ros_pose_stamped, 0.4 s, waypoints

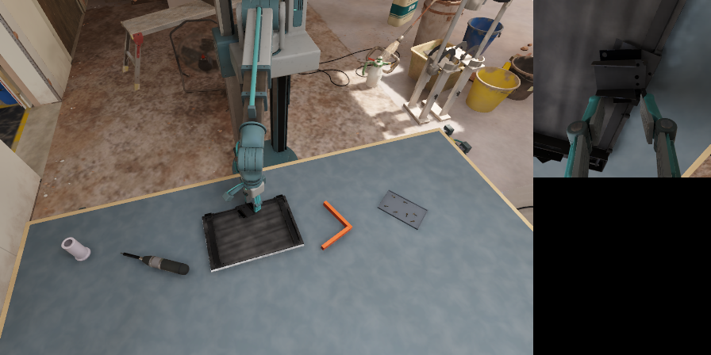R 628 -201 48, 0 -4 -100, -91 -41 1, 38. Base. Camera 1177 -277 909, -59 14 -79, 27 96 -3
pose: {position: {x: 0.6278, y: -0.2013, z: 0.0476}, orientation: {x: 0.840, y: -0.542, z: 0.014, w: 0.017}}
gripper: {position: 0.0379}
base: {forward: 0.0000, left: 0.0000, turn_left: 0.000}

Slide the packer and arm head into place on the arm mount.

pose: {position: {x: 0.6278, y: -0.2013, z: 0.0466}, orientation: {x: 0.840, y: -0.542, z: 0.010, w: 0.022}}
gripper: {position: 0.0108}
base: {forward: 0.0000, left: 0.0007, turn_left: 0.000}
